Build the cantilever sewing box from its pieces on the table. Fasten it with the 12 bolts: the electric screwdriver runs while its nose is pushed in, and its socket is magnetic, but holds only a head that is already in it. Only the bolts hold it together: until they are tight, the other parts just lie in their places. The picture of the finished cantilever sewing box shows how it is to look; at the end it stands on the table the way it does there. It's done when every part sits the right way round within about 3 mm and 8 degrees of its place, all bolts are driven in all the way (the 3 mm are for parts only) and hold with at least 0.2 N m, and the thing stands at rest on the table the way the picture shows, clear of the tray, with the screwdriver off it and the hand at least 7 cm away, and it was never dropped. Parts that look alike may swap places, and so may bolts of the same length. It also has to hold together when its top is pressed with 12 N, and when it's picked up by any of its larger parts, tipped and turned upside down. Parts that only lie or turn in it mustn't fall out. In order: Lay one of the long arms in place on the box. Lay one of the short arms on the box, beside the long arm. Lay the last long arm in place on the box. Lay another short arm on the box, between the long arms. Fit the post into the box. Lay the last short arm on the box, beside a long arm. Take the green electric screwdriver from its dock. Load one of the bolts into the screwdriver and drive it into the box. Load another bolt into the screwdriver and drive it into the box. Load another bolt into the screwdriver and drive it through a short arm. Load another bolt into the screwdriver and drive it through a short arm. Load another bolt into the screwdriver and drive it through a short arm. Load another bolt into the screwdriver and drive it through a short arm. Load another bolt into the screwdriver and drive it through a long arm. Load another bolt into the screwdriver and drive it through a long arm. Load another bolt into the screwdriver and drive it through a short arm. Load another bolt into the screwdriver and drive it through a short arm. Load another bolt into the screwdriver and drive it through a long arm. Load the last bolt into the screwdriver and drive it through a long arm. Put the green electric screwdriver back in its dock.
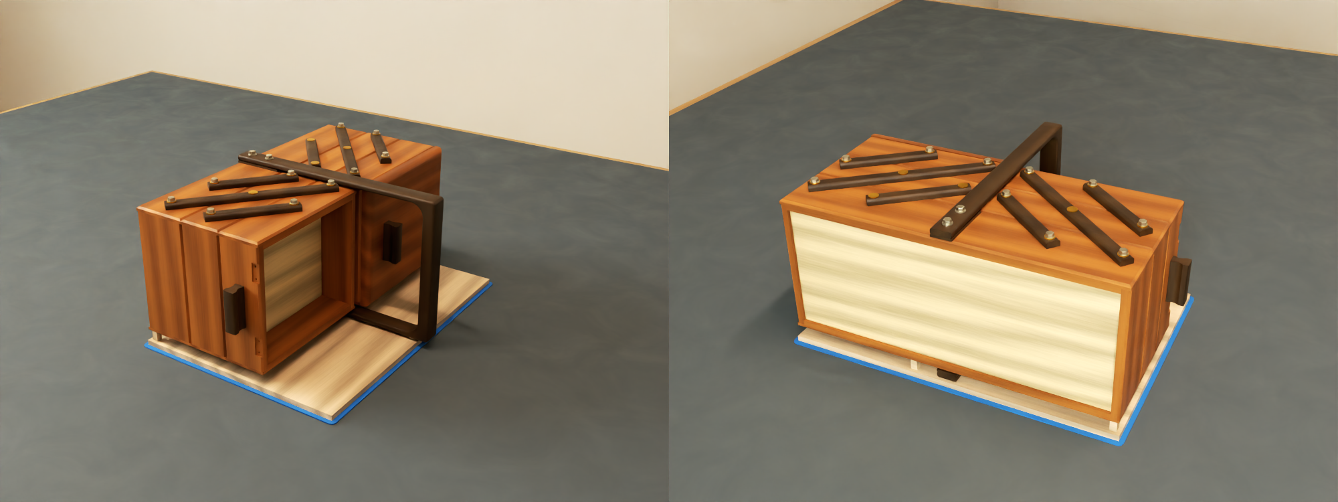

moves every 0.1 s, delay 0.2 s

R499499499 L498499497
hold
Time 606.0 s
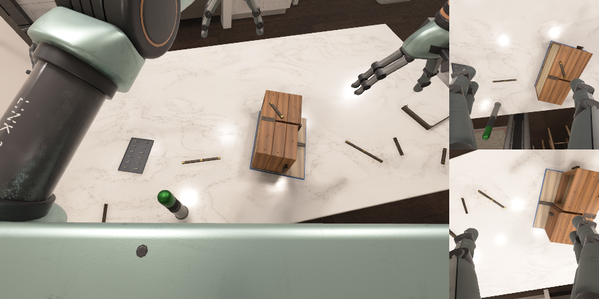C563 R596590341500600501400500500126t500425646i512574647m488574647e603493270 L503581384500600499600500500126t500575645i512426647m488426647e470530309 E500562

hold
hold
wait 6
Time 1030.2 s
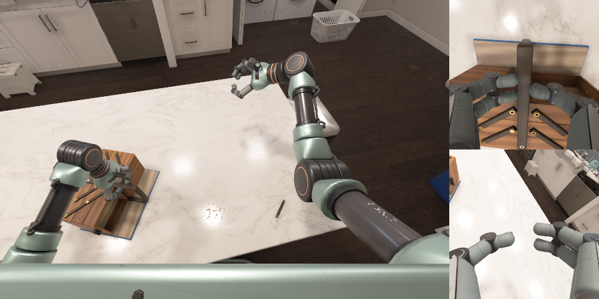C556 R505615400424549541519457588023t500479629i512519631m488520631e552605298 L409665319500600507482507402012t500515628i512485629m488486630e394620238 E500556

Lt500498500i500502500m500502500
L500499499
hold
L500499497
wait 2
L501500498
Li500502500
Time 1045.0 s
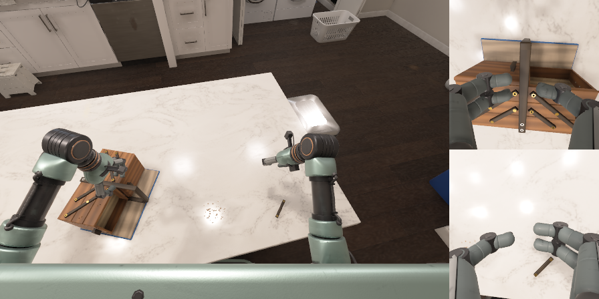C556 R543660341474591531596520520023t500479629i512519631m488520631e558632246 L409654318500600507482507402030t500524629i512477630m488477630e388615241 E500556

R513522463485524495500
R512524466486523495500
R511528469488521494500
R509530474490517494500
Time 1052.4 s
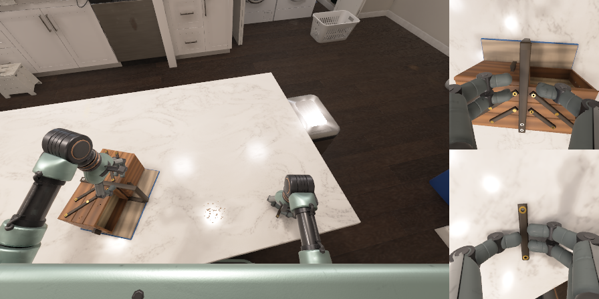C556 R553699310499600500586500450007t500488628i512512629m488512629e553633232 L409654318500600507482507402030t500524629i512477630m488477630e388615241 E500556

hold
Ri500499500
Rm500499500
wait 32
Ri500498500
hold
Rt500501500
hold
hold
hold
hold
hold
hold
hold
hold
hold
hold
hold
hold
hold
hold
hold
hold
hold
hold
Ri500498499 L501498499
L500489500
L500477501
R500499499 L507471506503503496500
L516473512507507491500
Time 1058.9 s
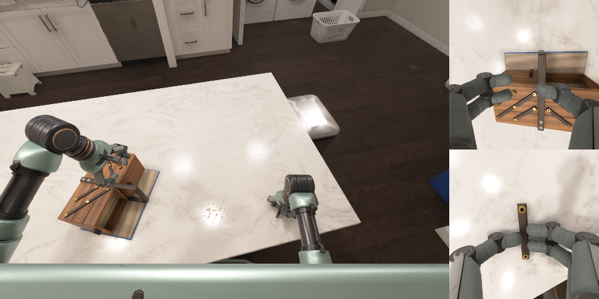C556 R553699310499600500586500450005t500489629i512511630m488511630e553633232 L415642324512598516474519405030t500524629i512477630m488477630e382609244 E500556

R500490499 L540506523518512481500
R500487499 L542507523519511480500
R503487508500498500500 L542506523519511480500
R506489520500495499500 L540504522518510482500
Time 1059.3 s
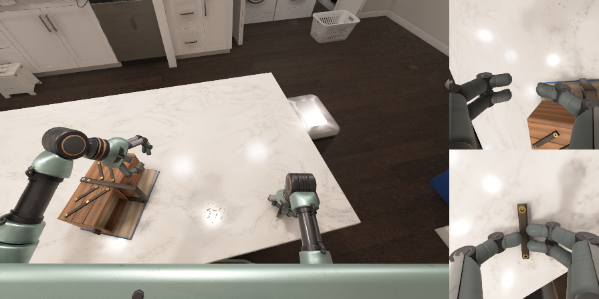C556 R553695310499600500586500450005t500489629i512511630m488511630e553632231 L435644336547581536466554423030t500524629i512477630m488477630e387614242 E500556

R507487532500491499500 L542504521518509482500
R507483539500489500500 L542504518517508483500
R504477541500487501500 L541503516517506485500
R501473539499485502500 L539501516517505486500
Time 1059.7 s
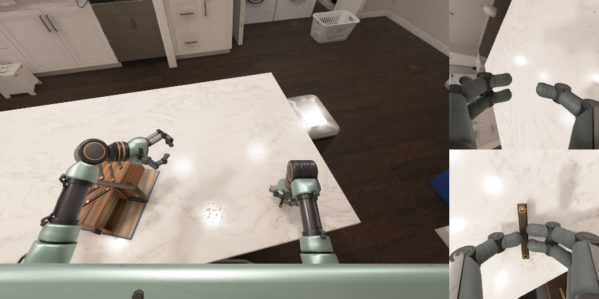C556 R556690320500600500591500458005t500489629i512511630m488511630e555633239 L453646346572553545475580446030t500524629i512477630m488477630e402624243 E500556

R498468539500485502500 L536501515516504486500
R495464539500486502500m500499500 L534502513516503487500
R491465536500487500500 L531502511515502488500
R487463535501488499500 L531502510515502488500
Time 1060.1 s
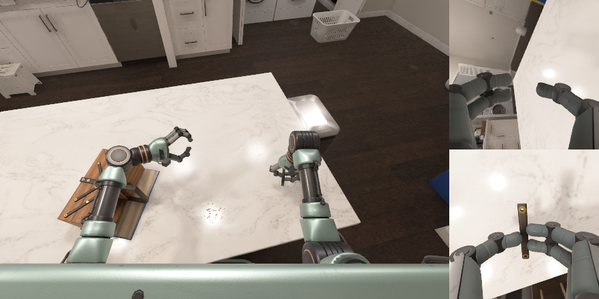C556 R555678338498600499598502479005t500489629i512511630m488511630e556630258 L469646353583525549490594469030t500524629i512477630m488477630e419630246 E500556

R484463533501489498500 L528503508513501489500
R483464532501490497500 L524504504512500490500
R482465531501490497500 L518504502510499491500
R480467530501489498500m500498499 L511504500508499492500
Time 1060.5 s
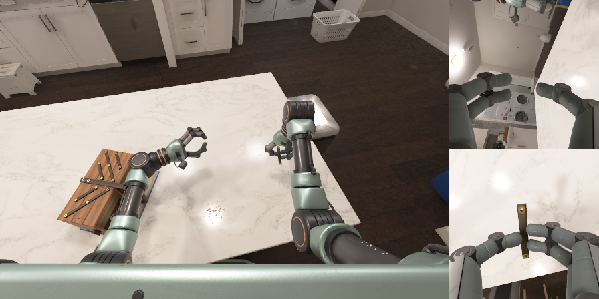C557 R550662353500600499600500496005t500489629i512511629m488511630e551623275 L482647358587499550507599489030t500524629i512477630m488477630e431631252 E500556

R479468533500488500500 L508503499507499494500
R479470536499486503500 L506503499505499496500
R483475535498486507500 L504501499503499498500
R489481530497487510500
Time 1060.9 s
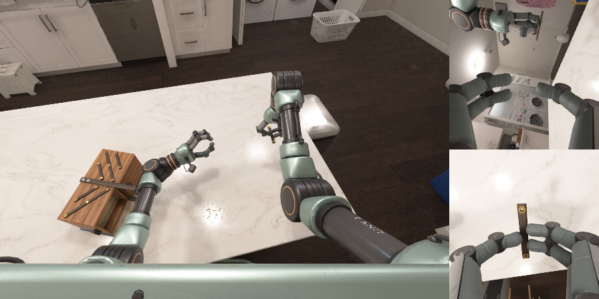C556 R541648368502600499599498514005t500489629i512511629m488511630e545612290 L488649358585484550518598501030t500524629i512477630m488477630e437631256 E500556

R495485523497490512500 L501499499
R499489514497494513500
R500492507498497512500
R501493505499498510500
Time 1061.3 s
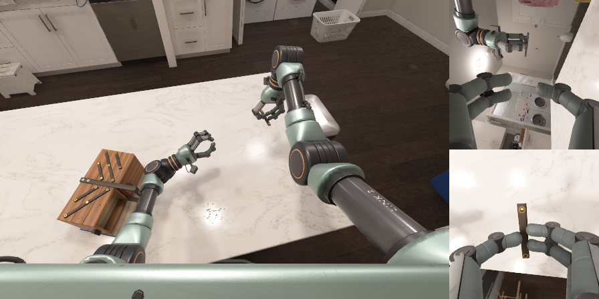C557 R537641379490599494595511530005t500489629i512511629m488511630e548596304 L488649358584482551519598503030t500524629i512477630m488477630e438630256 E500556

R501495502
R500497500500500502500
R500499498
hold
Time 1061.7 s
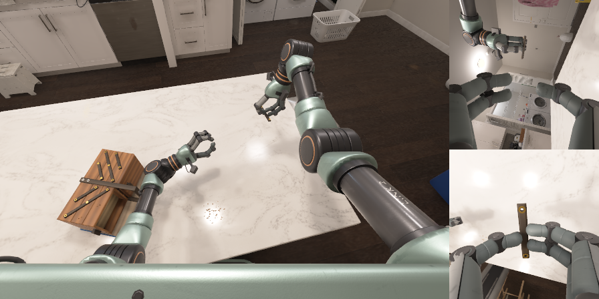C557 R536639382477597491591525533005t500489629i512511629m488511630e552590308 L488649358584482551519598503030t500524629i512477630m488477630e438630256 E500556

hold
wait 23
Ri500499500
hold
hold
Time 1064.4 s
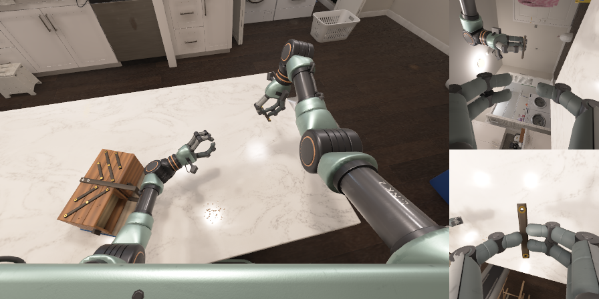C557 R536639382477597491591525532005t500489629i512511629m488511630e553590308 L488649358584482551519598503030t500524629i512477630m488477630e438630256 E500556

hold
Rt500502499 L498496501
L493489508499498500500
L486482515498497501500
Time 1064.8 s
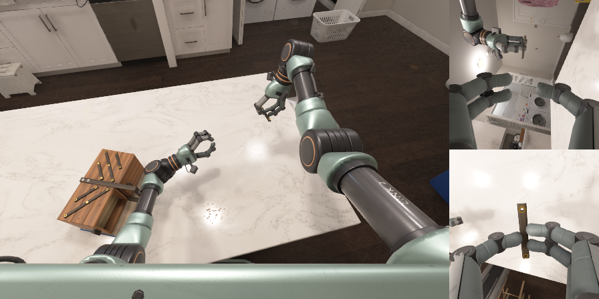C557 R536639382477597491591525532005t500489629i512511630m488511630e553590308 L488649358584482551519598503030t500524629i512477630m488477630e438630256 E500556

L477477520498497502500
L469476523498498502500
Ri500498499 L463478526500500501500
L461480529501502500500
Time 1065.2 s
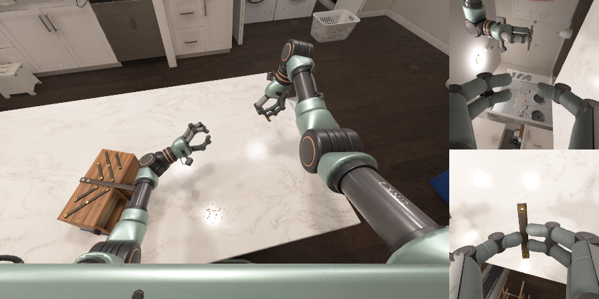C557 R536639382476597491591525532005t500489629i512511630m488511630e553590308 L482643364583484554518598501030t500524629i512477630m488477630e434630258 E500556

R500499499 L466482528502503498500
L472484525503503497500
L477486520
L483488514
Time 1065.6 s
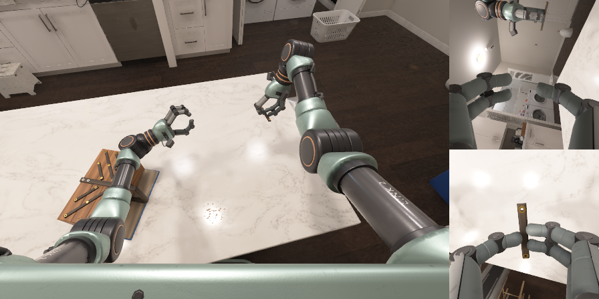C557 R536639382477597491591525532005t500489629i512511630m488511630e553590308 L466635377584484552518598502030t500524629i512477630m488477630e424624271 E500556

L491493506
hold
hold
hold
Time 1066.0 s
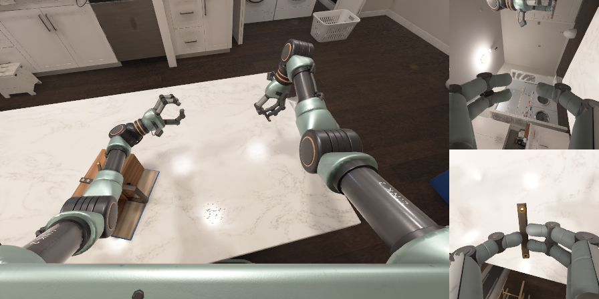C557 R536639382477597491591525532005t500489629i512511630m488511630e553590308 L458630383585482550520598503030t500524629i512477630m488477630e420617280 E500556

hold
hold
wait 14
B500503500
B499507500
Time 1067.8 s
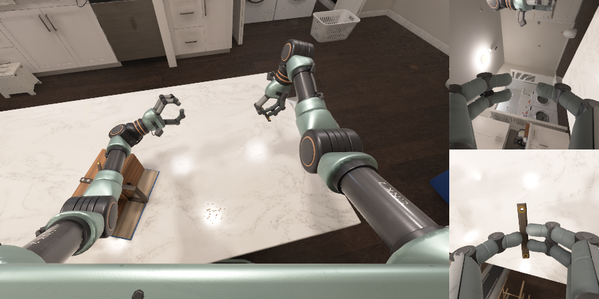C557 R536639382477597491591525532005t500489629i512511630m488511630e553590308 L459630383584482550519598503030t500524629i512477630m488477630e420618280 E500556

B497513500
B496518500
B496523500
B495528500
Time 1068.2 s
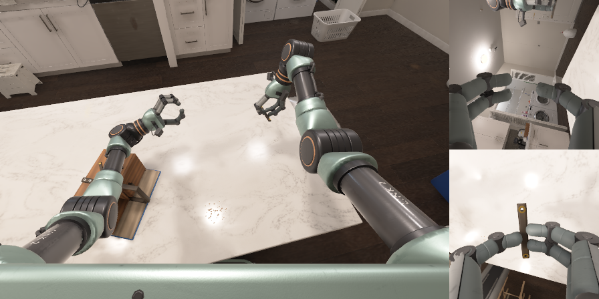C557 R536639382476597491591525532005t500489629i512511630m488511630e552590308 L458630383585482550519598503030t500524629i512477630m488477630e419618280 E500556

B494534500
B493538500
B492541500
B491546500
